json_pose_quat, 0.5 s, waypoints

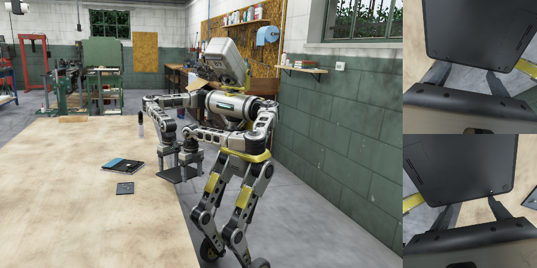R 401 -91 829, -2 -4 -100, 100 -1 -2, 80. L 402 78 833, -1 6 -100, -100 1 1, 80. Base. Camera 1260 1003 1395, -67 -69 -28, -72 70 2
{"right": {"position": [0.401, -0.091, 0.829], "rotation": [0.008, 0.711, 0.703, -0.020], "gripper": 0.080}, "left": {"position": [0.402, 0.078, 0.833], "rotation": [0.017, -0.703, 0.710, 0.026], "gripper": 0.080}, "base": [0.000, 0.000, 0.000]}

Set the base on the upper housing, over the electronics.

{"right": {"position": [0.400, -0.072, 0.832], "rotation": [-0.007, 0.708, 0.706, 0.000]}, "left": {"position": [0.400, 0.068, 0.835], "rotation": [0.002, -0.707, 0.708, 0.009]}, "base": [0.003, 0.000, -0.015]}
